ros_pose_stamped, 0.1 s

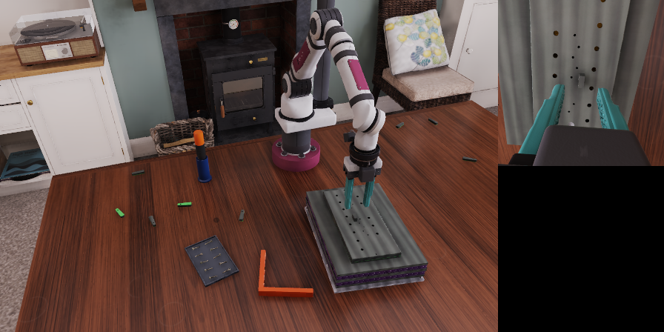R 429 11 903, 0 0 -100, -12 -99 0, 37. Camera 1127 -416 1604, -79 17 -59, 25 97 -5
pose: {position: {x: 0.4292, y: 0.0110, z: 0.9029}, orientation: {x: 0.998, y: -0.061, z: 0.001, w: 0.000}}
gripper: {position: 0.0373}

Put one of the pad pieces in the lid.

pose: {position: {x: 0.4291, y: 0.0107, z: 0.9028}, orientation: {x: 0.998, y: -0.061, z: 0.001, w: 0.001}}
gripper: {position: 0.0343}
